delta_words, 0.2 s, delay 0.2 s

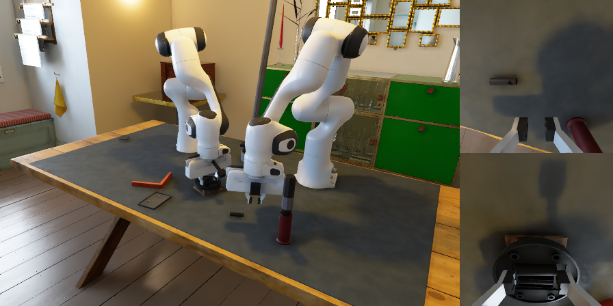R -71 585 1233, 2 100 2, -81 3 -58, 48. L 100 549 1006, -1 100 0, 99 1 -12, 20. Camera 633, 1 35 94, 100 -3 0

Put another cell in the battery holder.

R right 1 down 6 away 1 tipnear 1 tipleft 1 close 8 L right 0
